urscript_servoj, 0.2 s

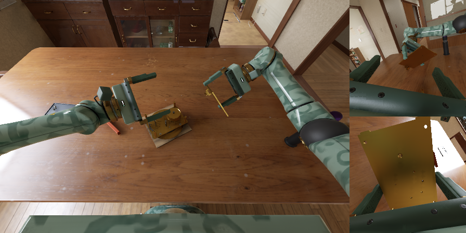R joints 61 29 -35 64 -119 122 -3, 544 -158 144, -27 80 -53, 38 60 70, 107. L joints 60 57 -76 126 81 5 -53, 459 47 235, 42 -91 0, -79 -36 -50, 110. Torso joints 271. Base. Head 0 55. Camera 167 0 535, 57 0 -82, 0 -100 0
servoj([1.0594, 0.5012, -0.6159, 1.1238, -2.0818, 2.1359, -0.0494]) # right
rq_move(7) # right
servoj([1.0523, 1.0023, -1.3263, 2.1975, 1.4207, 0.0857, -0.9183]) # left
rq_move(1) # left
set_torso([0.271])
set_base([0.000, 0.000, 0.0000])
set_head([-0.0011, 0.9605])

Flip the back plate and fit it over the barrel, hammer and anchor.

servoj([1.0187, 0.4189, -0.5568, 1.1418, -2.0149, 2.1417, 0.1113]) # right
rq_move(30) # right
servoj([1.0868, 1.0060, -1.3662, 2.1944, 1.3763, 0.1094, -0.8766]) # left
rq_move(0) # left
set_base([0.000, 0.000, -0.0001])
